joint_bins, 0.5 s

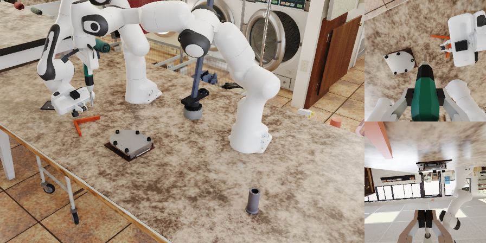R joints -26 22 9 140 66 75 24, 462 -302 116, 0 95 -31, -100 3 9, 2. L joints 20 38 50 76 -29 79 51, 468 -216 339, 0 0 -100, -32 -95 0, 33. Camera 1308 1005 924, -67 -55 -51, -64 77 2

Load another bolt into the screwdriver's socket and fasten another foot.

136 140 146 126 158 136 103 0 128 128 128 128 128 128 128 0
